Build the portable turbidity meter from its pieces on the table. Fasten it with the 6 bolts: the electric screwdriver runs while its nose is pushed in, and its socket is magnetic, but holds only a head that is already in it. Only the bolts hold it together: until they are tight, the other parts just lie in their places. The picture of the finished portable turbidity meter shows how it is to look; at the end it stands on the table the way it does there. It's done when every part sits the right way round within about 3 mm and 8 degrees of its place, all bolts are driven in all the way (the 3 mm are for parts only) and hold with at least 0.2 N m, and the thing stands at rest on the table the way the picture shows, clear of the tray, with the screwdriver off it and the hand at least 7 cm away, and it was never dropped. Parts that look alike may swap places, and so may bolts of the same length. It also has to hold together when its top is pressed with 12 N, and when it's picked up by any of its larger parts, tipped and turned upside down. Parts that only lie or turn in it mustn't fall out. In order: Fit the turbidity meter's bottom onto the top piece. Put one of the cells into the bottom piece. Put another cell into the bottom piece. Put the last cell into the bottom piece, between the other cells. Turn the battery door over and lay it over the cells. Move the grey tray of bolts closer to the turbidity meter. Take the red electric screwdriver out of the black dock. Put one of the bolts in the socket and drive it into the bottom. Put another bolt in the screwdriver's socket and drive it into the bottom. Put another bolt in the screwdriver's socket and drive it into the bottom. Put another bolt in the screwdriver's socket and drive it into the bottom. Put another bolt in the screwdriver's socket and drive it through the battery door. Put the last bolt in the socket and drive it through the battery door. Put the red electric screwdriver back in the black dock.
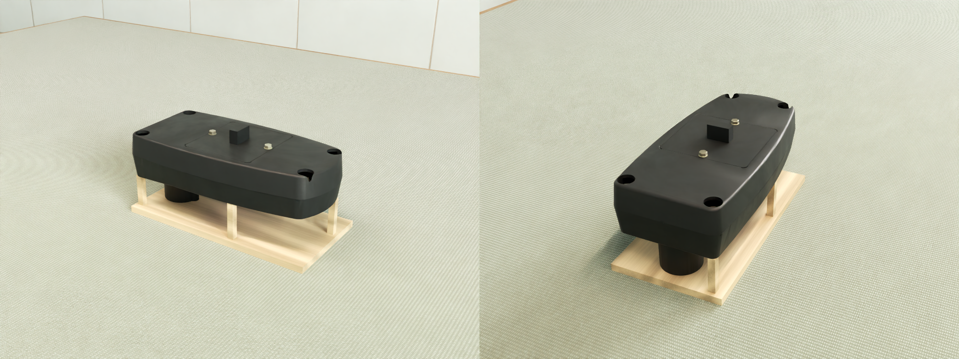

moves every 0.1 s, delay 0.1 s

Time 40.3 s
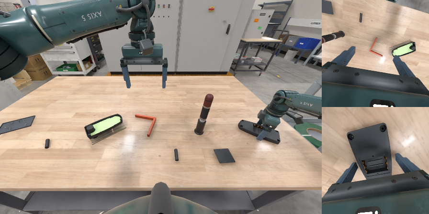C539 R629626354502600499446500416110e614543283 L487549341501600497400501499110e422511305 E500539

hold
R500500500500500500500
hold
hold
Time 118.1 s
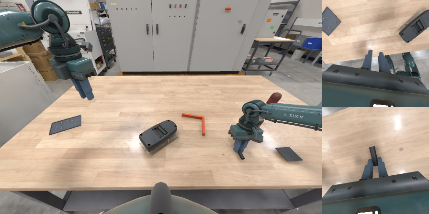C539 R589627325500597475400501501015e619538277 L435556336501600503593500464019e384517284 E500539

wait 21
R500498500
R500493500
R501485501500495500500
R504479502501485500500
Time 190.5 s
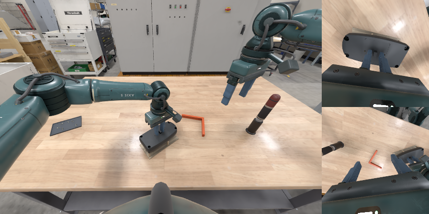C539 R562560335501600499413500451087e612513278 L498607339502600497421500438022e428538312 E500539

L492483503500495500540
L483477506500489500540
L472480509500483500540
L462489511500481500540
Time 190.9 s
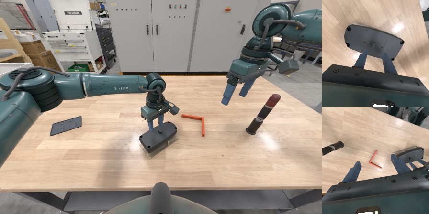C539 R562560335501600499413500451087e612513278 L493599341502600497429500430048e425535311 E500539

L456495513500481500540
L455498514500482500540
L455499514500482500540
L455500513500483500500
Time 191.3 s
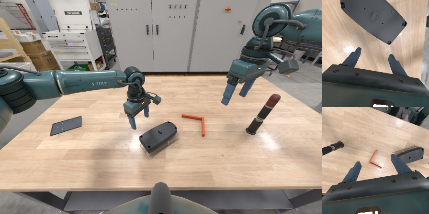C539 R562560335501600499413500451087e612513278 L474597348503600498451500413084e412533307 E500539

L455500513500484500500
L455501512500484501500
L455502512500484501500e480498488
L455502513500484500500
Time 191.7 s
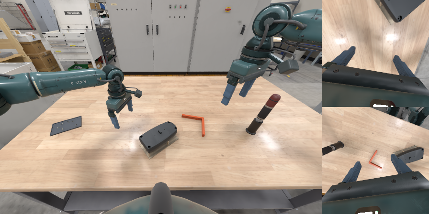C539 R562560335501600499413500451087e612513278 L454597354503600499474500403110e400534302 E500539

L455502514501484500500
L456503514500484500500
L457502514500484500500
L457502513500483500500
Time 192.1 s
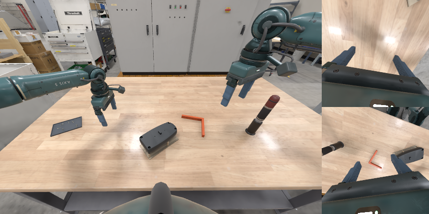C539 R562561335501600499413500451087e612513278 L434599360504600500499500400110e393535297 E500539

L456502513501483501500
L455502513501483501500
L457504513500482500500
L459506512500481500500
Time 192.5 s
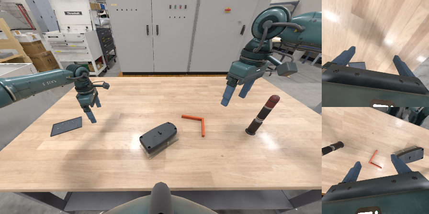C539 R562561335501600499413500451087e612513278 L414600366503600501525500403110e390537294 E500539

L469506510500483501500
L481504507500487501500
L491502503501492500500
L497501501501497500500
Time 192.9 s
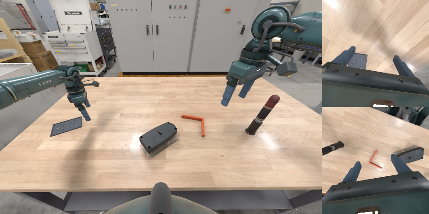C539 R562561335501600499413500451087e612513278 L402602370503600502546500411110e390539295 E500539

hold
hold
hold
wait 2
B500504500
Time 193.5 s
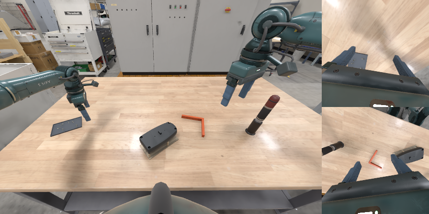C539 R562561335501600499413500451087e612513278 L402603370503600502548501412110e390539295 E500539

B500511500
L499500500 B500517500
R498499500500500499500 B499523500
R500500500 B499527499
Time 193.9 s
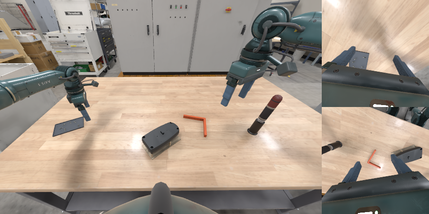C539 R562561335501600499413500451087e612513278 L402602370503600502548501412110e390539295 E500539

B499531499
B500533499
B500535500
B499534500
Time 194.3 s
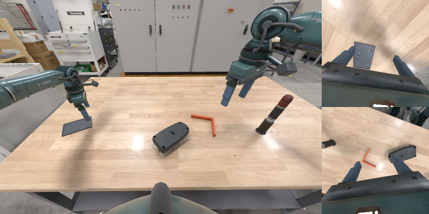C539 R562561335502600499413501451087e612513278 L402602370503600502548501412110e390539295 E500539

B499532500
B500530499
B500526499
B499521500
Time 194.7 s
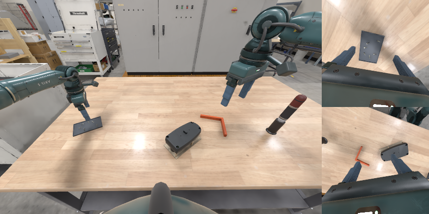C539 R562561335502600499413501451087e612513279 L402602370503600502548501412110e390539295 E500539

B499515500
B500509500
hold
hold
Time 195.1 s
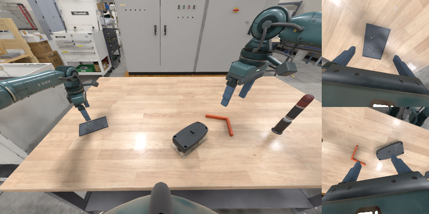C539 R562561335502600499413501451087e612513278 L402602370503600502548501412110e390539295 E500539

hold
hold
hold
hold
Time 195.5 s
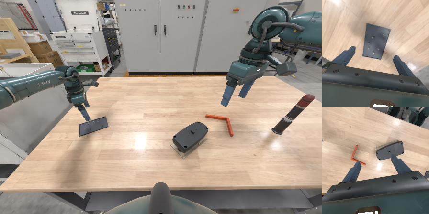C539 R562561335502600499413501451087e612513278 L402602370503600502548501412110e390539295 E500539

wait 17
L500497500
L499492500
L497497500
L496515500
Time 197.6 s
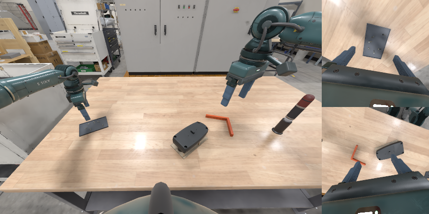C539 R562561335502600499413501451087e612513278 L402601370503600502548501412110e390538295 E500539

L496526500500499500500
L498523500
L499514499
L500506500
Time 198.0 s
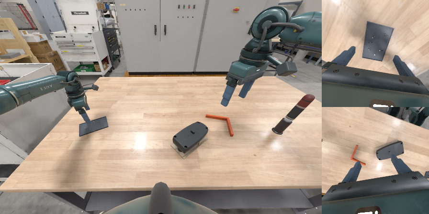C539 R562561335502600499413501451087e612513278 L401609370503600502548501412110e390542295 E500539

hold
hold
hold
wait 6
L500505499
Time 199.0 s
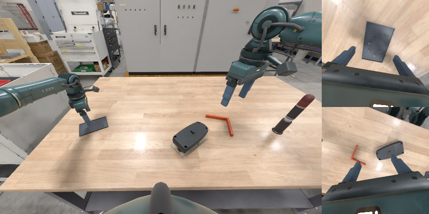C539 R562561335502600499413501451087e612513278 L401610370503600503548501412110e390542295 E500539

L500511499
L500520499
L501528500499500500500
L501527499
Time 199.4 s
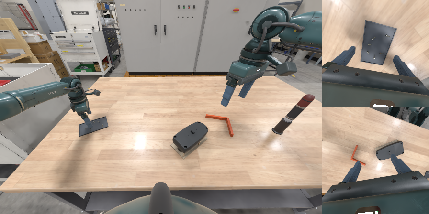C539 R562561335502600499413501451087e612513278 L400617370503600502548501412110e391545295 E500539

L502521499
L501516499
L501513500
L501507501
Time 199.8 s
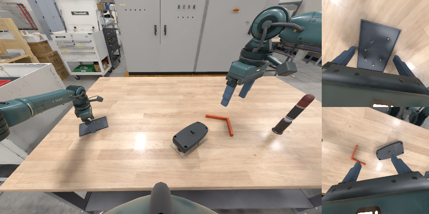C539 R562561335502600499413501451087e612513278 L401626369503600501548500412110e393550296 E500539

L500503500
hold
hold
L500500500500500500470
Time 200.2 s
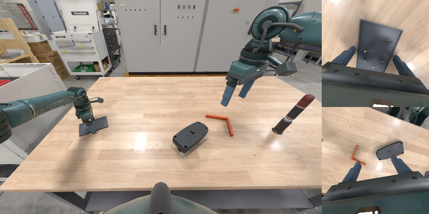C539 R562561335502600499413501451087e612513278 L401627369503600502548500412110e394551297 E500539

hold
hold
hold
hold
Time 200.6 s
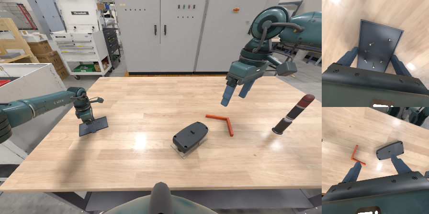C539 R562561335502600499413501451087e612513278 L401627369503600502548500412096e394551297 E500539

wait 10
L501499499
L501494499
L502487499
L504476498
L508465494
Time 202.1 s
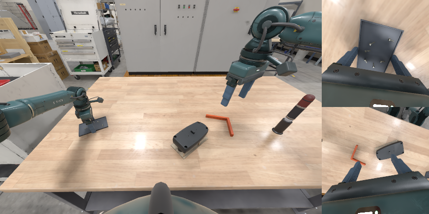C539 R562561335502600499413501451087e612513278 L401626369503600501548500412096e393550296 E500539

L515463484
L523466474
L528472467
L530476465
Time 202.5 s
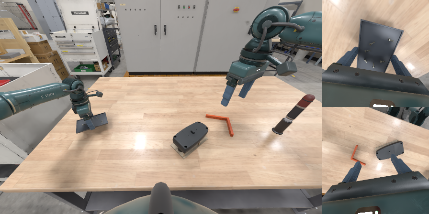C539 R562561335502600499413501451087e612513278 L407613362502600502548500412096e386542291 E500539

L530480464e487488484
L531482464
L530485465
L529487467
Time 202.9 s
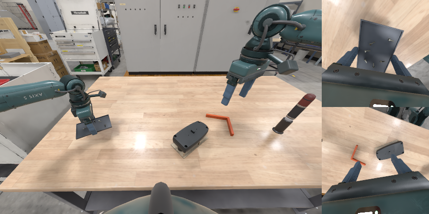C539 R562560335502600499413501451087e612512278 L420603347502600502548500412096e379537283 E500539

L523492474
L515496483
L508498492
hold
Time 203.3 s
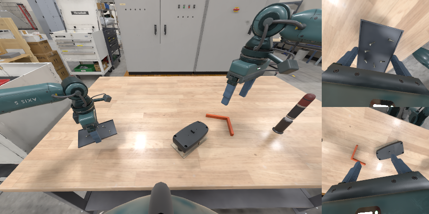C539 R562560335502600499413501451087e612512278 L429601335502600502548500412096e377536281 E500539

L501497500
hold
hold
hold
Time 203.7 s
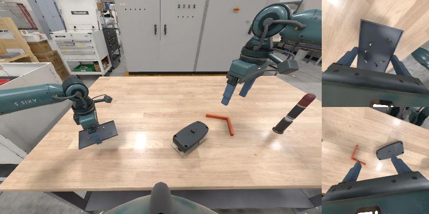C539 R562560335502600499413501451087e612512278 L430601335503600501548500412096e377536281 E500539

B500499500
B500496500
B500490500
B500483500
B500477500
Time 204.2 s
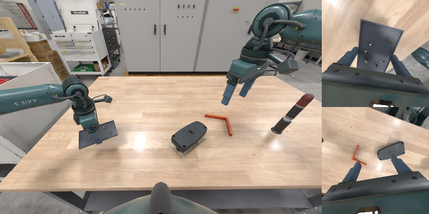C539 R562560335502600499413501451087e611512278 L430601335503600501548500412096e377536281 E500539

B500473500
B500470500
B500467500
B500466500
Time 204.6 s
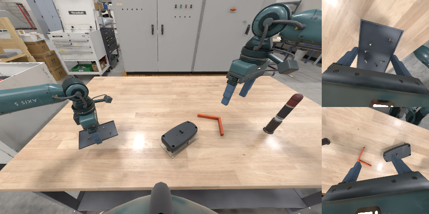C539 R562560335502600499413501451087e610512278 L430601335503600501548500412096e376536281 E500539

B500466500
B500467500
B500469500
B500473500
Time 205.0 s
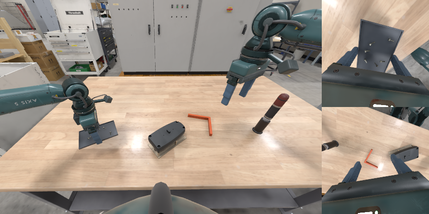C539 R562560335502600499413501451087e610512278 L430601335503600501548500412096e376536281 E500539

B500478500
B500483500
B500489500
hold
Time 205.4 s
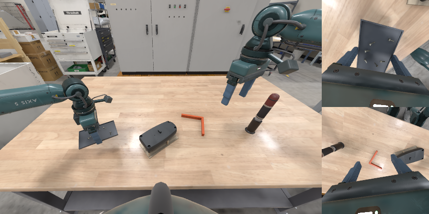C539 R562560335502600499413501451087e611512278 L430601335503600501548500412096e377536281 E500539

hold
hold
hold
hold
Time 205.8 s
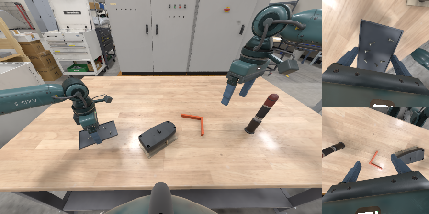C539 R562560335502600499413501451087e612512278 L430601335503600501548500412096e378536281 E500539

hold
hold
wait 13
L500495500
L500492500
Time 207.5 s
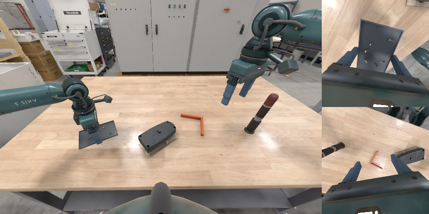C539 R562560335502600499413501451087e612512278 L430601335503600501548500412096e377536281 E500539

L500496500
L501508500
L501522500
L500531499
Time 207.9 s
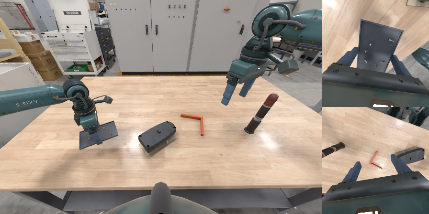C539 R562560335502600499413501451087e612512278 L430603335503600502548500412096e377536281 E500539

L500532499
L500529500
L500523501
L500517500
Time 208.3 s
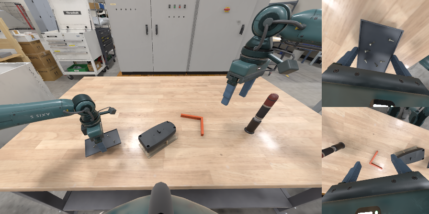C539 R562560335502600499413501451087e612512278 L430618335503600501548500412096e379542283 E500539

L500511499
L501508499
L501506500
L501504500
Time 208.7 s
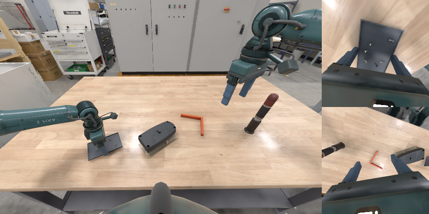C539 R562560335502600499413501451087e612512278 L430624335503600501548500412096e380545284 E500539

L500502500
hold
hold
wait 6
L501500500500500500514
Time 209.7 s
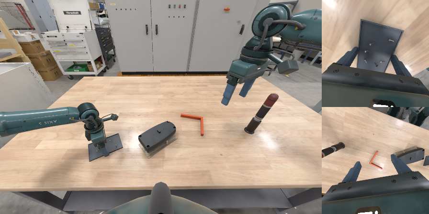C539 R562560335502600499413501451087e612512278 L430626335503600502548500412096e380546284 E500539

hold
L500500499
hold
hold
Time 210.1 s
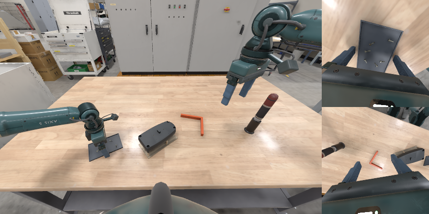C539 R562560335502600499413501451087e612512278 L430626335503600502548500412110e380546284 E500539

hold
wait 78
R502498501500500500473 L500498500
R507495503 L500494500
R517493507 L499486499e498491498
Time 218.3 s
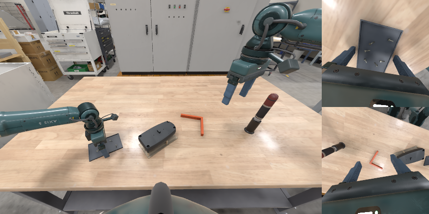C539 R562559336502600499413501451080e612512278 L430625335503600502548500412110e380546284 E500539

R529493512 L499478499
R538496516 L499472500
R543498517 L500471500
R545499517 L500474501
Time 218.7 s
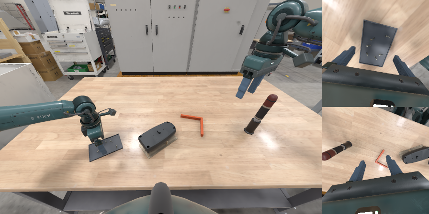C539 R576558341501600499413501451060e614514276 L430616335503600502548500412110e379542283 E500539

R545501517 L500482501
R545503517 L500491500
R545504517
R544505518 L500499500
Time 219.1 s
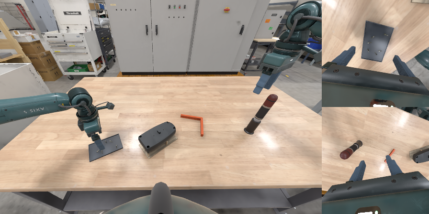C539 R596558348501600499413500451060e616517275 L430610335503600502548500412110e378540282 E500539

R543505519
R541507518
R539509517
R532510514
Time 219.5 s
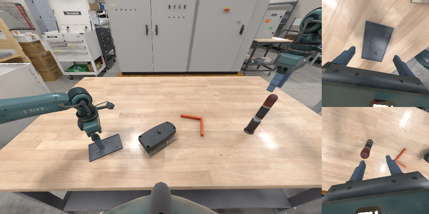C539 R614561356501600499413500451060e614519279 L430609335503600502548500412110e378540282 E500539

R520509509
R510506504
hold
hold
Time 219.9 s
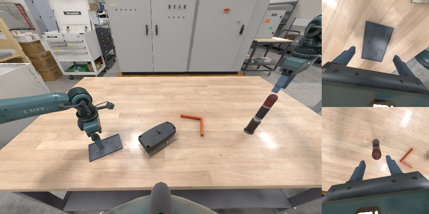C539 R623564359501600499413501451060e611521283 L430609335503600502548500412110e378540282 E500539

hold
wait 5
R500501500
R498506499
R497514498499500500500
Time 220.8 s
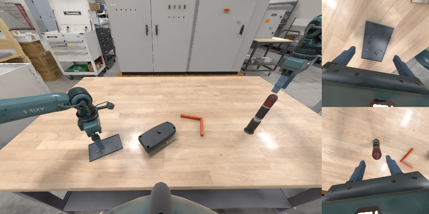C539 R622565359502600499413501451060e611521283 L430609335503600502548500412110e378540282 E500539

R497524499
R498532499
R499534499
R500533499500500500486e504509497
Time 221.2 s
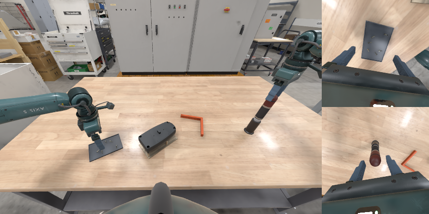C539 R621576358502600498413501451060e613525282 L430609335503600502548500412110e378540282 E500539

R501528499
R501521499
R500517500
R500513501
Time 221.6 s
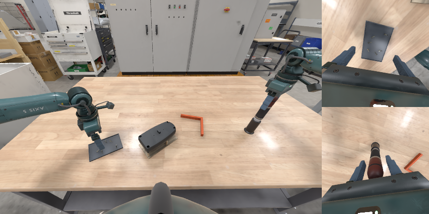C539 R621587358502600498413500451054e615528281 L430609335503600502548500412110e378540282 E500539

R500508501
hold
hold
R500499500500500500460
R500499500500500500460
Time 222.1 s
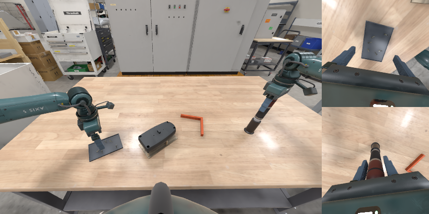C539 R621590358502600498413501451046e615530281 L430609335503600502548500412110e378540282 E500539

R500500500500500500460
R500500500500500500464
R500500500
hold
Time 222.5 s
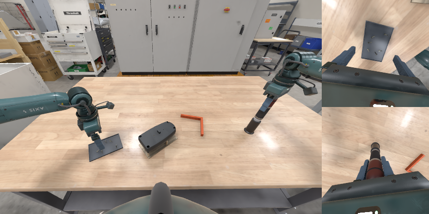C539 R621590358502600498413500451034e615530281 L430609335503600502548500412110e378540282 E500539

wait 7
R500498500
R500494500
R500485500
R500472499
R500462499 L500500500
R500456500
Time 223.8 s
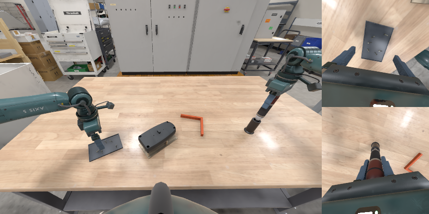C539 R621584358502600498413500451034e614528281 L430609335503600502548500412110e378540282 E500539

R499456501
R499459501
R499465500
R499475500
